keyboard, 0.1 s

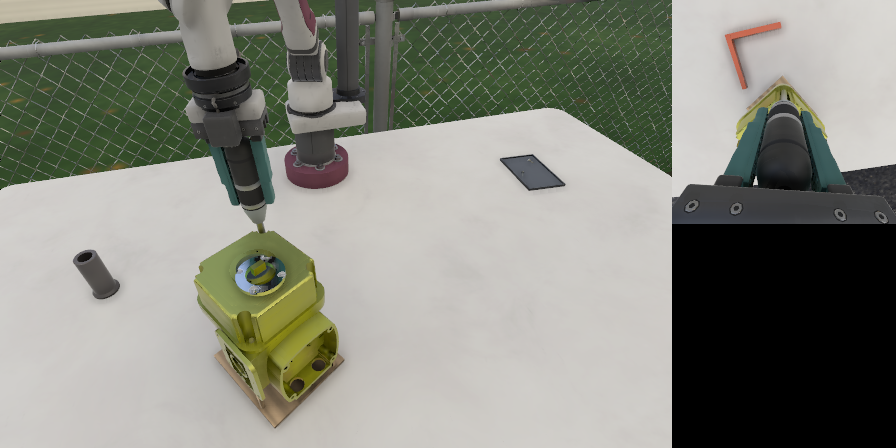R -126 301 415, 4 100 3, 100 -4 -3, 36. Camera 561, -2 65 76, 100 4 0

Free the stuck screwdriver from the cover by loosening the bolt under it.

> r1 x10
